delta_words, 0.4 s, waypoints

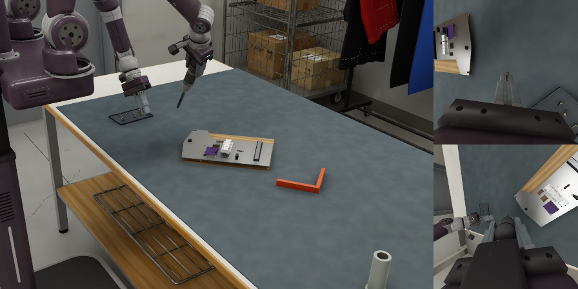R -59 549 1635, -11 84 53, 66 46 -59, 39. L -246 770 1787, 36 85 -39, -83 48 29, 2. Base. Camera 845, 1 45 89, 100 -2 0

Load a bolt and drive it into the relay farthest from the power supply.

R up 2 cw 1 close 10 L right 20 near 20 tipnear 16 ccw 22 tipleft 7 close 2 B500500500
